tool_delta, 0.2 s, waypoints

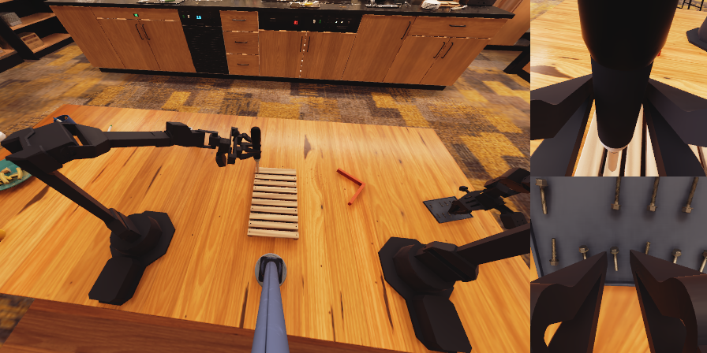R 730 632 290, 0 100 0, 97 0 26, 16. L -26 459 455, 95 30 5, 5 0 -100, 29. Camera 659, 0 81 59, 100 0 0

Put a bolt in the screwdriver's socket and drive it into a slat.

R497498508500500500492 L490500500500499500495
